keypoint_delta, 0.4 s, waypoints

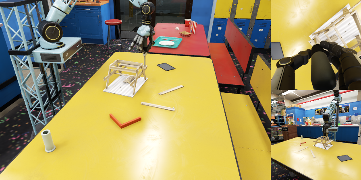R 62 486 1451, -6 100 -1, -90 -6 -44, 24, tips 0 -20 175, 30 19 177, 0 27 178, -30 107 171. Base. Camera 729, 0 49 87, 100 1 0

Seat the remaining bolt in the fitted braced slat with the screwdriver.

R502501498488500494510501514t500524488i500482493m500479493r500500500
